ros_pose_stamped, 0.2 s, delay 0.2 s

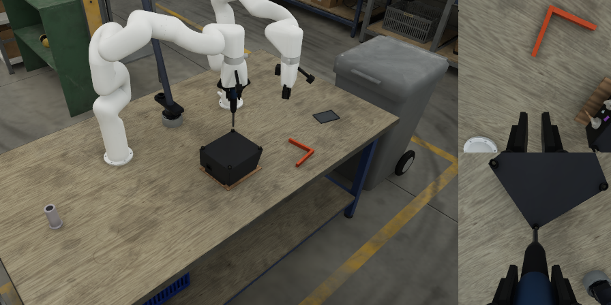R 357 79 304, 0 2 -100, -50 -87 -2, 34. L 440 308 259, 2 -1 -100, 49 -87 1, 14. Camera 1377 -847 1172, -57 50 -65, 66 75 1
right_pose: {position: {x: 0.3566, y: 0.0786, z: 0.3039}, orientation: {x: -0.967, y: 0.256, z: 0.002, w: 0.009}}
right_gripper: {position: 0.0340}
left_pose: {position: {x: 0.4402, y: 0.3076, z: 0.2592}, orientation: {x: 0.968, y: 0.251, z: 0.008, w: 0.005}}
left_gripper: {position: 0.0140}

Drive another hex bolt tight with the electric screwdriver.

right_pose: {position: {x: 0.3572, y: 0.0765, z: 0.2925}, orientation: {x: -0.966, y: 0.257, z: 0.003, w: 0.009}}
right_gripper: {position: 0.0000}
left_pose: {position: {x: 0.4402, y: 0.3075, z: 0.2592}, orientation: {x: 0.968, y: 0.251, z: 0.008, w: 0.005}}
